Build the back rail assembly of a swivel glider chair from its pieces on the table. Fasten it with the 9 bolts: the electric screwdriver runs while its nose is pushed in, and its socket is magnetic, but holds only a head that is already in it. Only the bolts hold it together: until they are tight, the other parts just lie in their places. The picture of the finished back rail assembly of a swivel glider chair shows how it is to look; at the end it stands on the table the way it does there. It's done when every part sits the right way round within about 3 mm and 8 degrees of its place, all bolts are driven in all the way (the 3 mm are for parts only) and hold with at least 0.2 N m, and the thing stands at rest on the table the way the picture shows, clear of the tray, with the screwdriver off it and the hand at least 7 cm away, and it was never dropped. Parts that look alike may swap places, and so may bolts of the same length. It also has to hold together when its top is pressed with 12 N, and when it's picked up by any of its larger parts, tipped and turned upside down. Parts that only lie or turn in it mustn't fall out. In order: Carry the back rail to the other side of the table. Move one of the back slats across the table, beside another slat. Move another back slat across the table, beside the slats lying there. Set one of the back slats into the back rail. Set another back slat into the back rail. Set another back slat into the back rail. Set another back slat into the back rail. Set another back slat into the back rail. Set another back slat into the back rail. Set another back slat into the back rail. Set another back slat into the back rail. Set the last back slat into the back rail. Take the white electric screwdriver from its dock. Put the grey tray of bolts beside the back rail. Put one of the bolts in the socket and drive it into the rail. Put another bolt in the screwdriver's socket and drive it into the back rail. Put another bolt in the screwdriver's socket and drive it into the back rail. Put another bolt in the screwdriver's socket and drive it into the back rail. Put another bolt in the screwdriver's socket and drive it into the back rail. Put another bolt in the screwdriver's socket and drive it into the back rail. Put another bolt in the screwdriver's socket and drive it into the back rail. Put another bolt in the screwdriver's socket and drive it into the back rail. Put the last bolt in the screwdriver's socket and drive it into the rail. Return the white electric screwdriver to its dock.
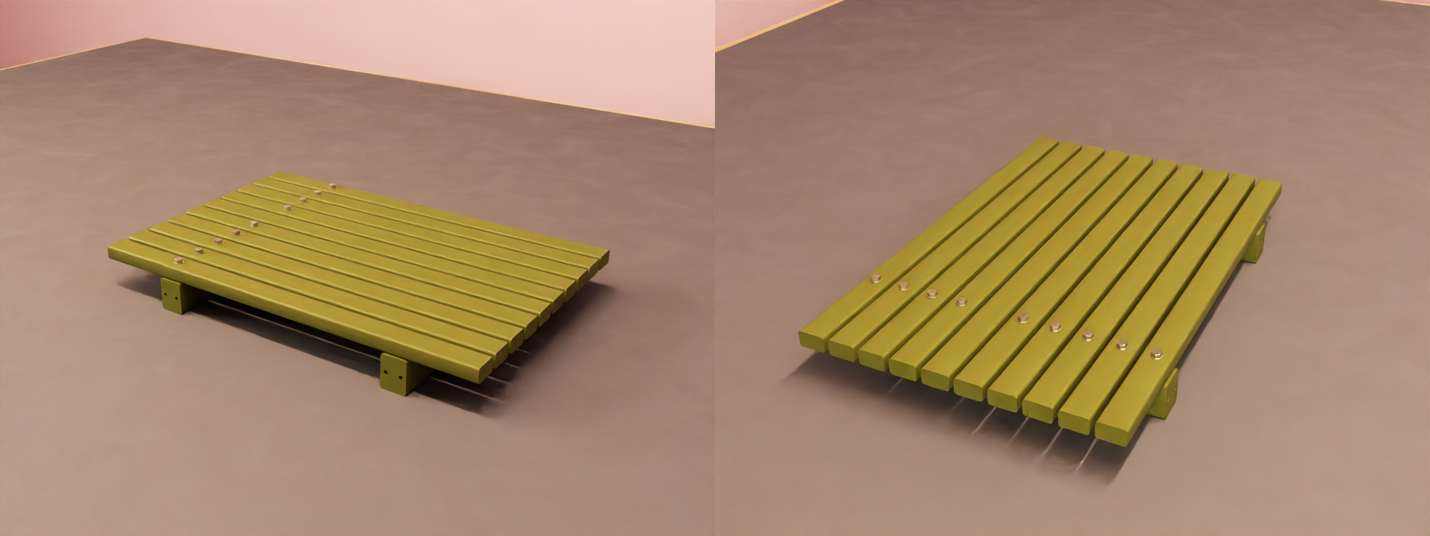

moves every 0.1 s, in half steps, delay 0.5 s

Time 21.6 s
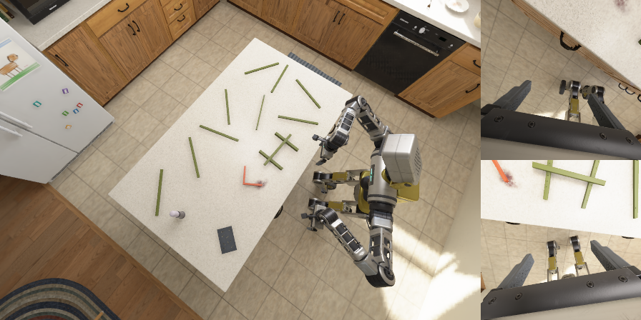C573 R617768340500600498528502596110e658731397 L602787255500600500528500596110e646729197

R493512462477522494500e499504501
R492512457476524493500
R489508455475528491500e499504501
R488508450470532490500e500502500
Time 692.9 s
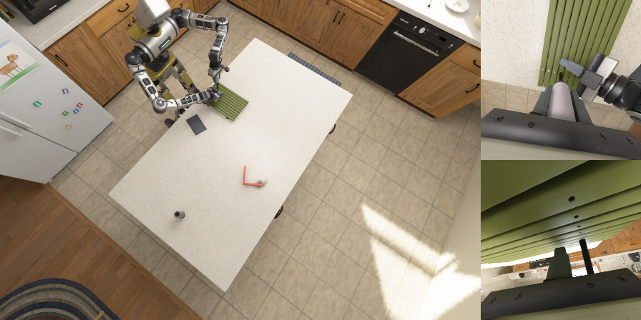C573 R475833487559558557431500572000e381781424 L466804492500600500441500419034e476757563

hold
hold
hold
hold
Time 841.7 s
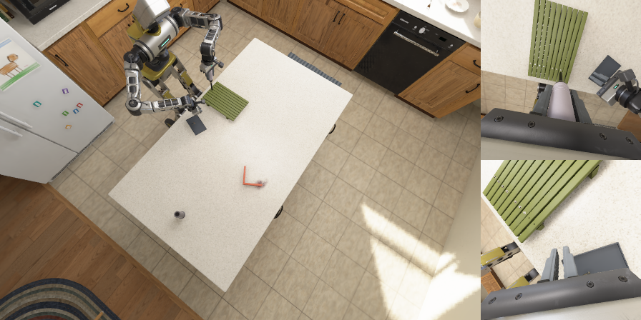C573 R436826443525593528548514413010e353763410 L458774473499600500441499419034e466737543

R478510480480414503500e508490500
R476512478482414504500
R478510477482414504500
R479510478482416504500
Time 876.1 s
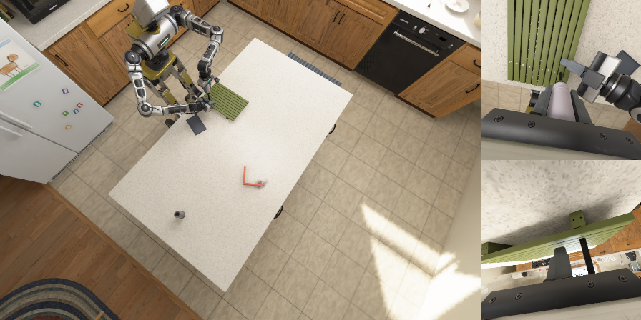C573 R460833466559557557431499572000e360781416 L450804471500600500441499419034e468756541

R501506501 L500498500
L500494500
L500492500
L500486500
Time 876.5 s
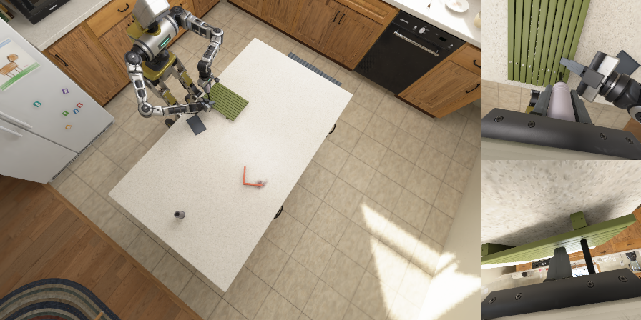C573 R460833466559557557431499572000e360782416 L450804471500600500441500419034e468758540

L500482500
L500488500
L500496500
hold
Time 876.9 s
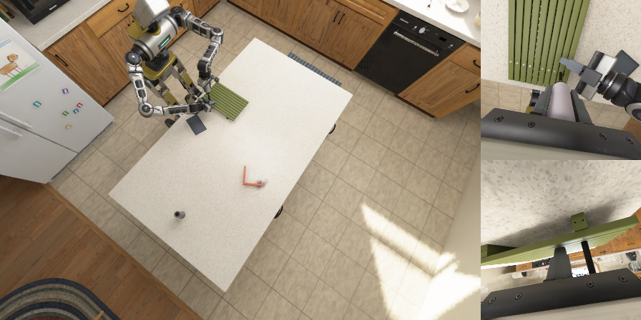C573 R460834466559557557431500572000e361783416 L450803471500600500441500419034e468758540

hold
hold
hold
L500494500
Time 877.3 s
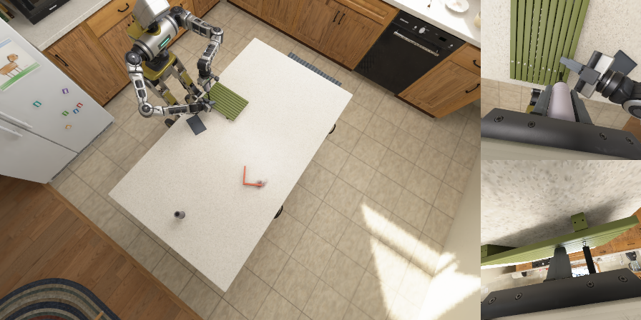C573 R460834466559557557431500572000e361783416 L450801471500600500441500419034e468757540

R499500501 L501488501
R490484493499500501514 L501474501
R478462480500500500510 L501458501
R471452470493492496500 L504446501
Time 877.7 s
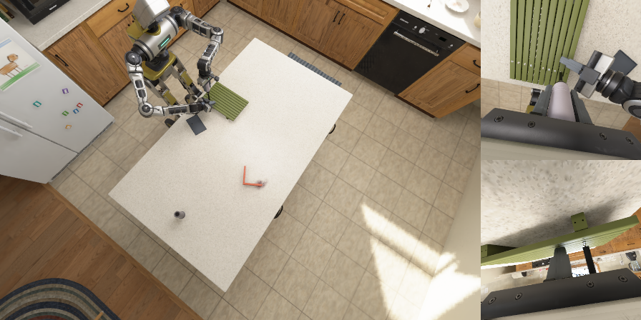C573 R460834466559557557431500572000e361783416 L450801471500600500441499419034e468757540

R467458468482480490500 L511442503e500454503
R468470470465466481500 L517444506e500446508
R471488476451452472500 L520444506
R475498477445444469500 L521448507e498454510
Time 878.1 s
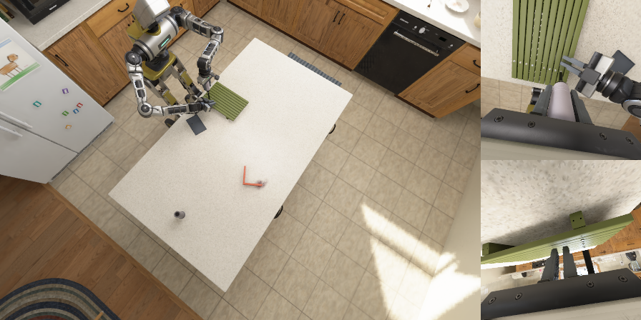C573 R459831465559557557431500572013e360782416 L451797471499600500441499419034e468756540

R476498478442442467500 L521452507
R476502478441442468500 L515462507
R478502477441440468500 L513470504e496480504
R479500478445436469500e494484494 L510478502
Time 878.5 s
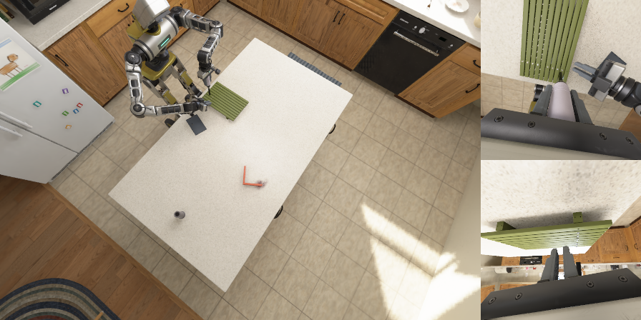C573 R452824458555562556420520556010e353776413 L453785472500600500441499419034e468747541

R476502481449432474500
R476504481452428477500
R476504478452428480500
R476504476452428480500
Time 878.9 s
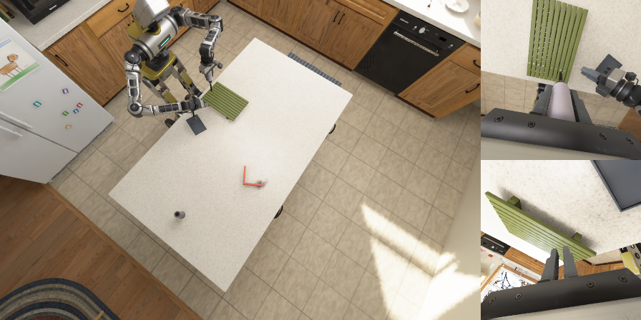C573 R446824452547574548418557493010e350773411 L458775474499600500441499419034e467738543

R476504476452428477500
R478504477455426480500e497486497
R478506477459422484500
R478508477463420488500
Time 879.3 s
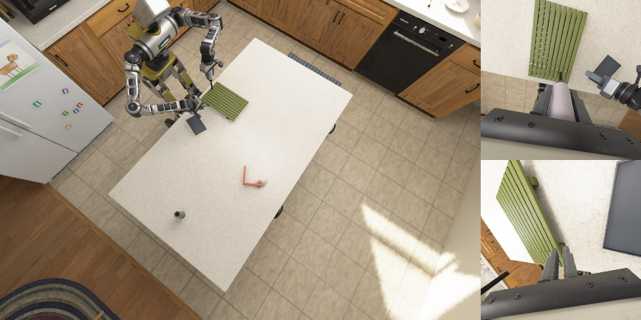C573 R441824448539581543445558441010e349771411 L458774474500600500441499419034e467737543

R476510476465418490500
R476510476466418491500
R476508478466418491500e504488499
R478508480466416491500
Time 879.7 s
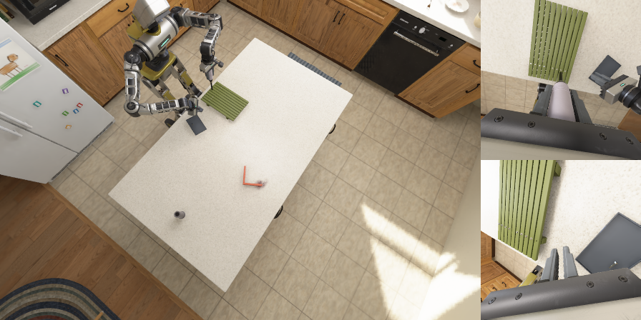C573 R436825442531590532505532406010e349768410 L458774474500600500441499419034e467737543

R476510478469416494500
R475512480475416497500
R476512481479414501500
R476512478479412504500
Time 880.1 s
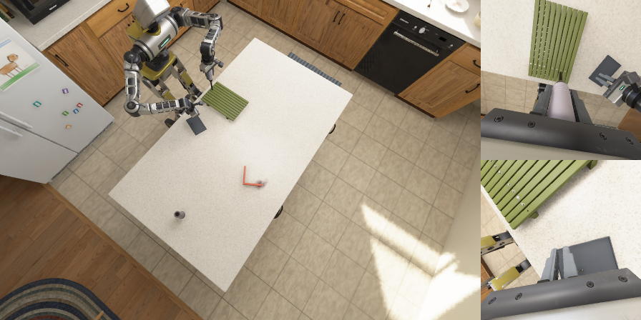C573 R431827437520595524562507422010e349767410 L458774474500600500441499419034e467737543

R475512477480412505500e507490499
R475512477483416505500
R479514478484422504500
R485520484486440503500
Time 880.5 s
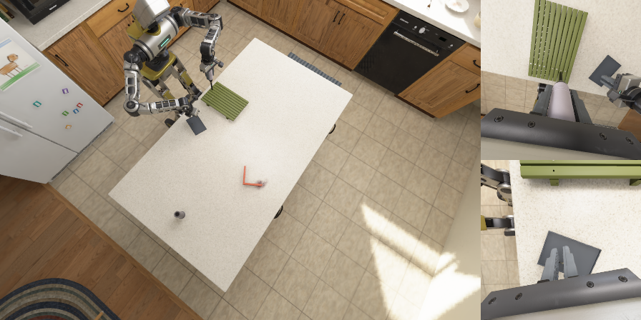C573 R425830433510598514597493476010e350766410 L458774474500600500441499419034e467737543

R492528491491464503500
R497532497496484501500
R499532499
R497522500
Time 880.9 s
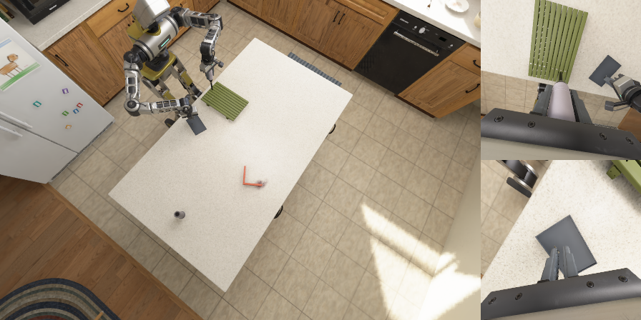C573 R420832427501600504592497539010e350765410 L458774474500600500441499419034e467737543

hold
R500500500
hold
hold
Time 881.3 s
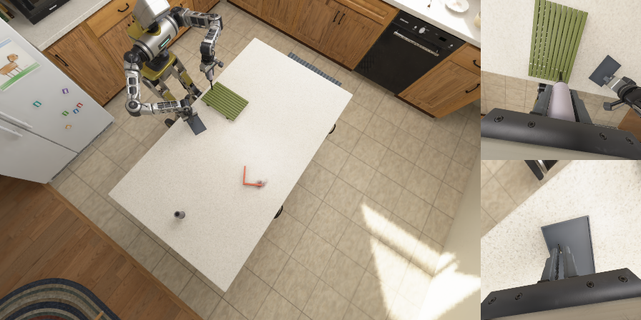C573 R419838426499600500584501554010e351766410 L458774474500600500441499419034e467737543

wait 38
R500502500
R500508500500502500500
R499518499500504500500
R499520499500504500500
R500518500
R500510500
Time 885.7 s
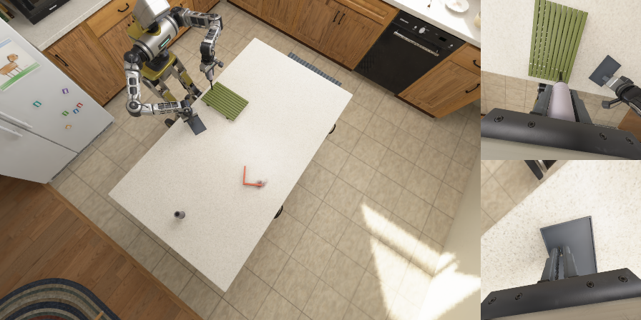C573 R419840426500600500585500553010e351768410 L458774474500600500441499419034e467737543

hold
hold
R500504500500500500490
hold
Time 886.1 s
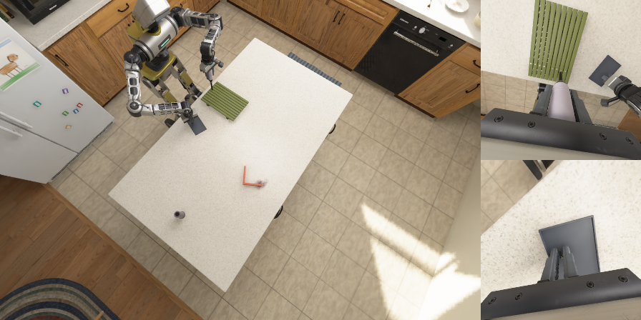C573 R419844426500600500586500551010e351769411 L458774474500600500441499419034e467737543

hold
hold
hold
hold
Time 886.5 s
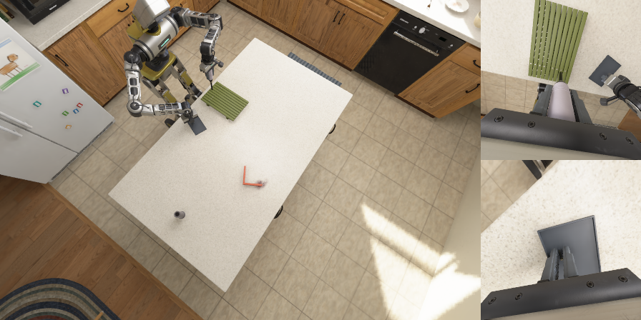C573 R419844426500600500586500551002e351769411 L458774474500600500441499419034e467737543

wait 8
R499500501
R500476503
R503452506503506500500
R510450513511534497500e494480497
R512464521523564495500
R519474526527580493500
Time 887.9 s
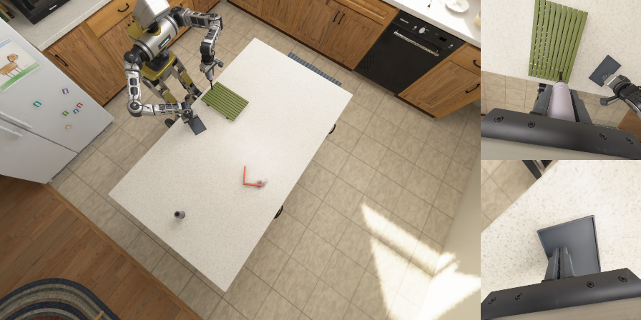C573 R419844426500600500586500551002e351769411 L458774474500600500441499419034e467737543

R521482530530582493500
R522482531528584492500
R524480530530584493500e476498498
R522482529534582498500
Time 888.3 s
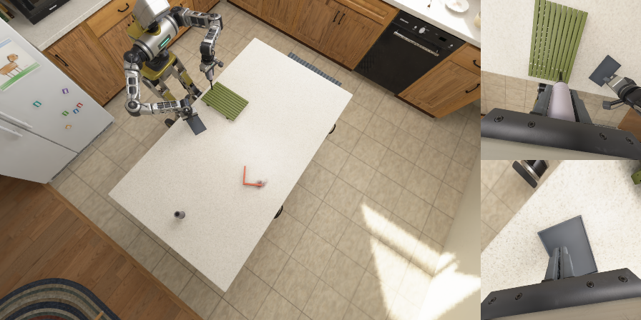C573 R420836428502600506594496535002e351766410 L458774474500600500441499419034e467737543

R522482529537580503500
R522484529542576509500
R522486529547574511500
R522486529551574512500
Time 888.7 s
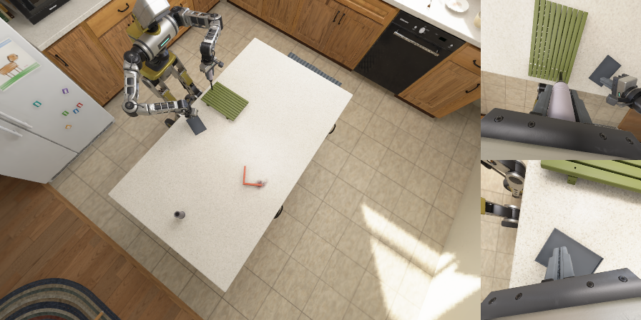C573 R426831436518595523593491464002e345767410 L458774474500600500441499419034e467737543

R524486527551574512500
R522488526549572513500e487502501
R521490527551570515500
R519488529556564521500
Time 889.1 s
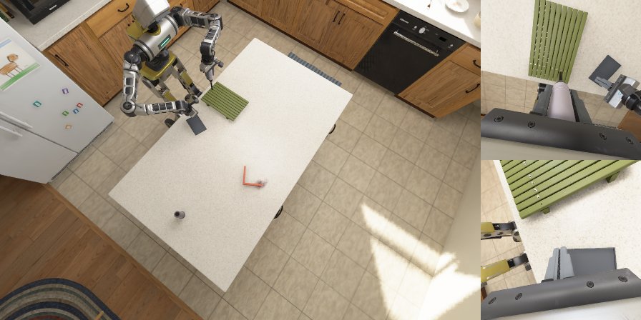C573 R430827441530589536562510423002e343768410 L458774474500600500441499419034e467737543

R519490531565556526500
R522492531566552528500
R524492530566550528500
R522490529566550528500
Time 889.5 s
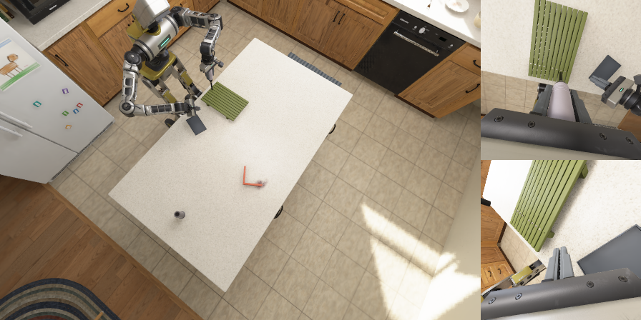C573 R435824448546575547505551414002e340770410 L458774474500600500441499419034e467737543

R519492529567550529500e500514503
R519492529569546534500
R519492529570538535500
R518494530573530535500
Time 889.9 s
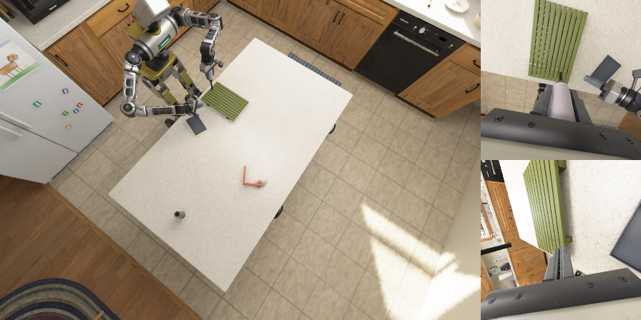C573 R440822455554559560462581455002e341774411 L458774474500600500441499419034e467737543

R518496530574526536500e508546520
R518498530576524538500e504562527
R518500527576522538500e498572535 L501502501
R521500524570522535500e498572541 L501510501501500501500
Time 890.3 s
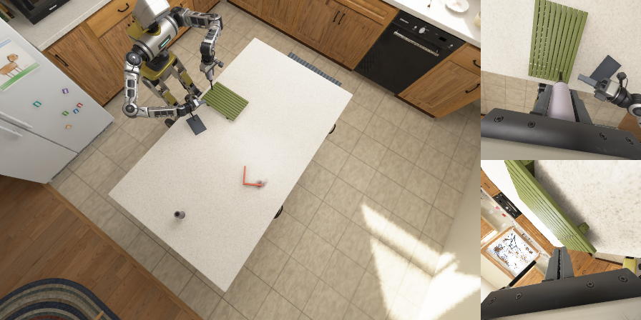C573 R444821460563543565437577508002e341776412 L458774474500600500441499419034e467737543

R525500526560520531500e501562541 L500520500
R528506529537512518500 L500524500
R528508529514504506500e521536527 L500520500
R524506524
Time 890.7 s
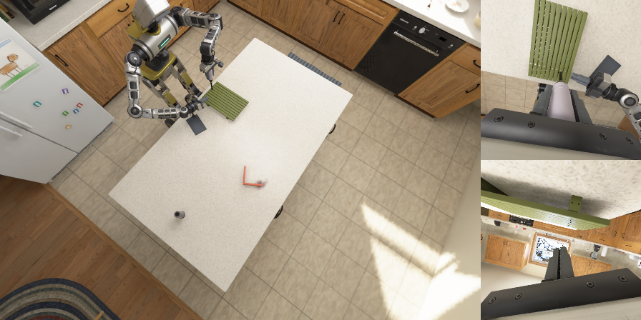C573 R449820467567520572426530560002e343791418 L458774474500600500441499419034e467737543

R518504519
L499498499
R503500503
hold
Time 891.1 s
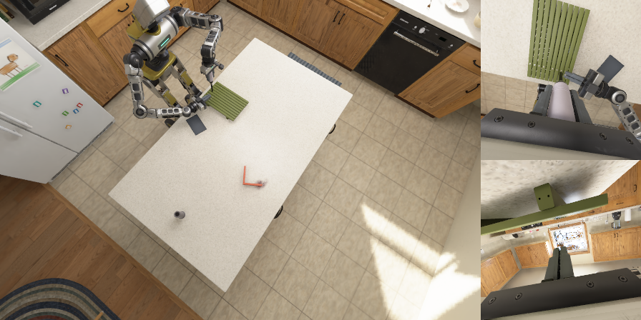C573 R454821473571509569430500572002e344800424 L458779474499600500441500419034e468739543

hold
hold
hold
hold
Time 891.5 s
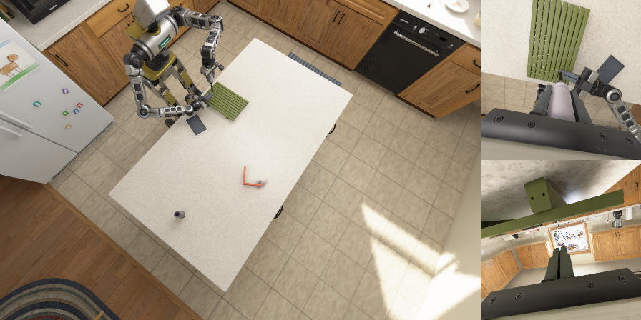C573 R457821476571509569430499572002e347803427 L458780474499600500441499419034e468740543

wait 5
L499504504
L496514510
L497518508
L499518504
L497514503
L499508501
L500506503
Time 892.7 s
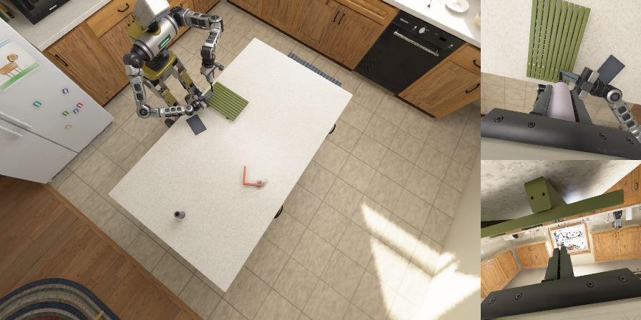C573 R457821476571509569430500572002e348803427 L458781475499600500441500419034e468741544

L500506503
hold
hold
hold
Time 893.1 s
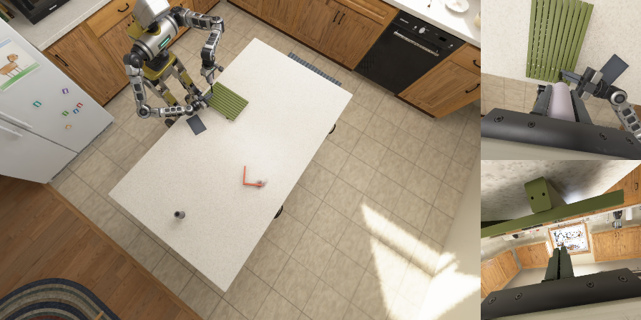C573 R457821476571510569430500572002e348803427 L457785475499600500441500419034e469743545

hold
hold
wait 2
L499504501
L499506501
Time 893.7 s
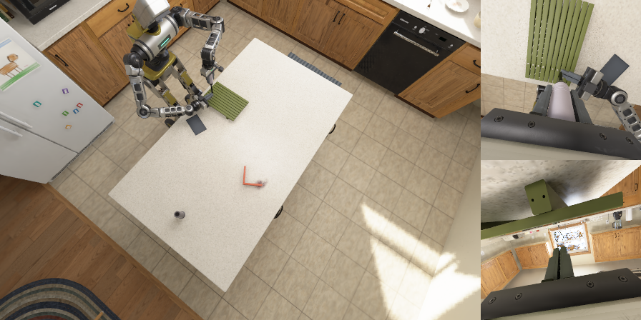C573 R457822476571510569430500572002e348803427 L458785475499600500441499419034e469743546

hold
L499506501
hold
L499506501
L499508501
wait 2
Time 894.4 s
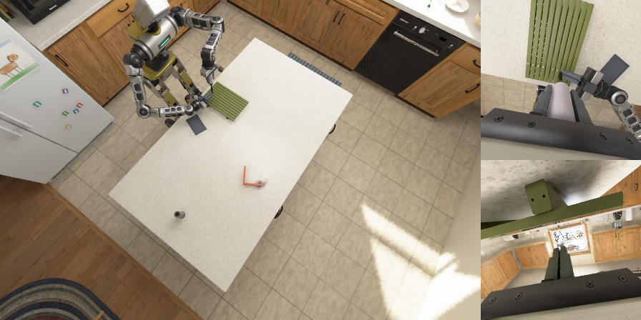C573 R457822476571510569430500572002e348803427 L457785475499600500441499419034e469743546

hold
L500508503
hold
hold
L500506500
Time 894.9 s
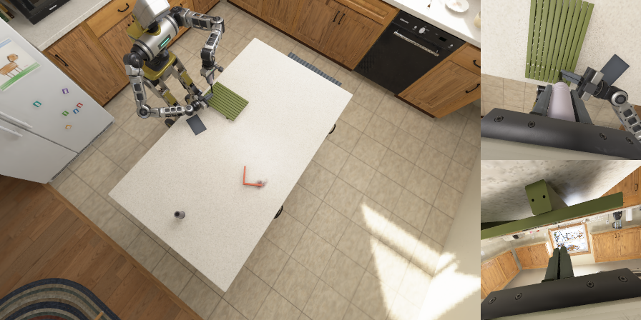C573 R457822476571510569430500572001e348803427 L457786475499600499441499419034e470743546

hold
Le500546489
Re497508506
hold
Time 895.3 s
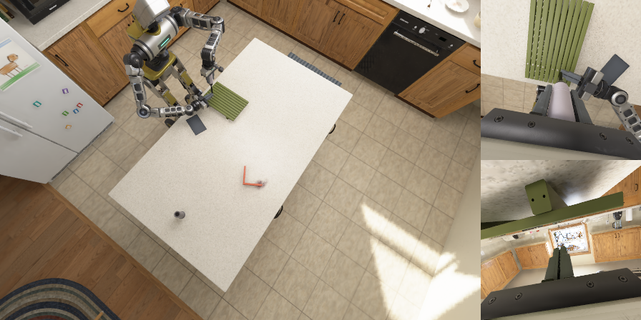C573 R457822476571510569430500572001e348803427 L457786476499600499441499419034e470744546

hold
L501504501
L501508501
hold
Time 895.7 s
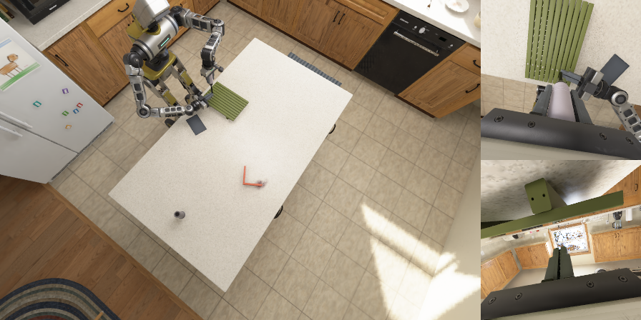C573 R457822476571510569430500572002e348803427 L457786475499600499441499419034e470747545

hold
hold
hold
hold
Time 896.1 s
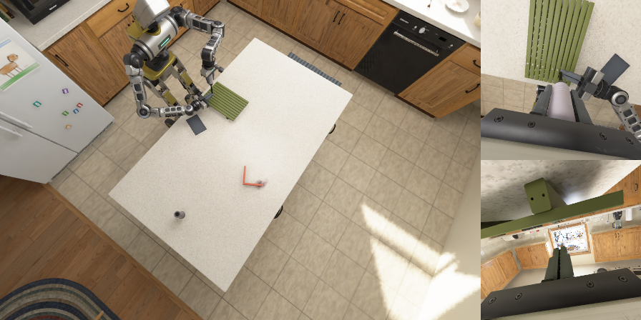C573 R457822476571510569430499572002e348804427 L457786475499600499441499419034e470750544

hold
hold
Le499522496
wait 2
L499504501
L499500501e500490500
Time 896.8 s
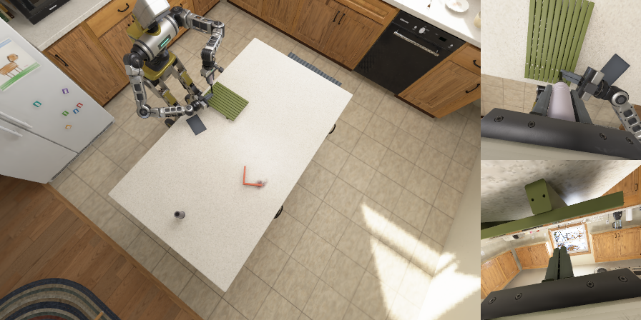C573 R457822476571510569430499572001e347804427 L457787475499600499441499419034e470750544

R500498500501500499514 L499496501
R499498499499500499510
R497502500500500500500
hold
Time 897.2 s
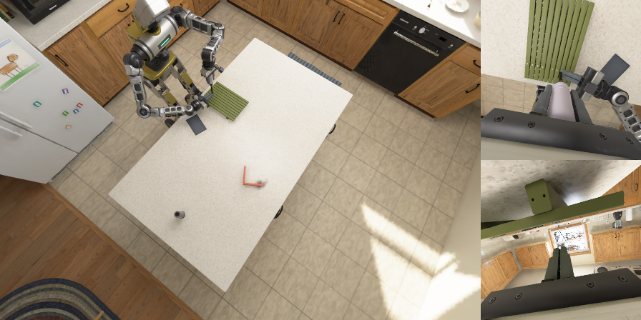C573 R457822476571510569430500572002e347804427 L457787476499600499441499419034e470752544

hold
hold
R494504491499500501500
R481506471496500504500
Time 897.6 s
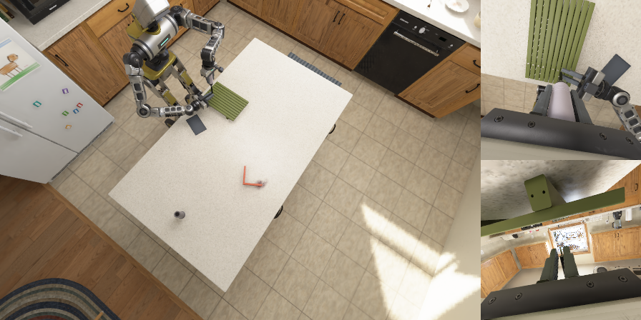C573 R457821476571510569430500572012e347803428 L457786476499600500441500419034e470751544

R478510454487500513500
R488518450474500528500
R502524453466500536500
R512524466467500535500
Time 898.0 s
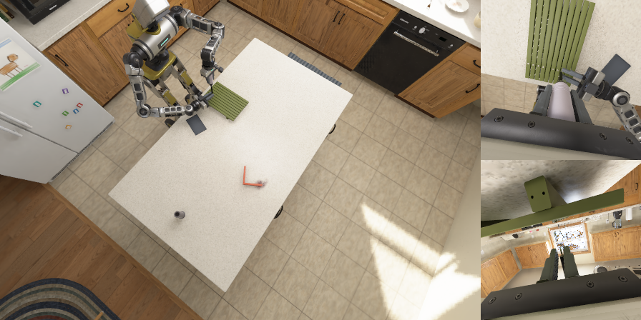C573 R457821475571510569430500572012e347803428 L457786476499600500441499419034e470751544

R516524479471500531488 L494500491e497488494
R514524489477500525500e544458482 L479502473e486476477
R507524493484500515500 L467510460
R501526496493500507500 L465518458
